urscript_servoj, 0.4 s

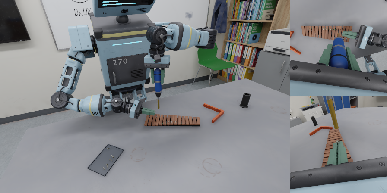R joints 50 35 -76 112 -31 -14 -113, 399 47 88, 49 86 -17, 87 -50 0, 2. L joints 113 26 -80 110 95 -100 50, 420 72 284, 0 0 -100, -57 -82 0, 34. Torso joints 448. Base. Camera 1058 -186 585, -84 25 -49, 32 95 -7
servoj([0.8667, 0.6049, -1.3335, 1.9563, -0.5361, -0.2442, -1.9639]) # right
rq_move(251) # right
servoj([1.9691, 0.4483, -1.3885, 1.9167, 1.6537, -1.7452, 0.8702]) # left
rq_move(177) # left
set_torso([0.448])
set_base([0.000, 0.000, 0.0000])

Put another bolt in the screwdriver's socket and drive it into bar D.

servoj([0.8103, 0.5699, -1.2725, 1.9235, -0.5893, -0.2043, -1.9569]) # right
rq_move(254) # right
servoj([1.9784, 0.4099, -1.3803, 1.9085, 1.6654, -1.7511, 0.9032]) # left
rq_move(209) # left
